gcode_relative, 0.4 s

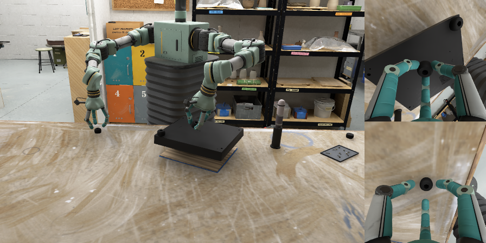R 580 -59 46, 0 0 -100, -99 -16 0, 50, tips 0 -33 147, 29 17 146, -28 17 147. L 454 486 170, 0 -33 -94, 34 -88 32, 28, tips 0 22 146, 20 -11 146, -20 -10 146. Base. Camera 1341 1207 641, -69 -62 -38, -67 74 1

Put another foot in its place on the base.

T1 G91 G1 X0.0 Y0.0 Z0.0 A0.0 B0.0 C0.0 S50.8
T2 G91 G1 X8.2 Y82.9 Z-17.1 A12.8 B-0.1 C0.3 S13.6
T2 M100 (index) 0.9 1.1 -0.2
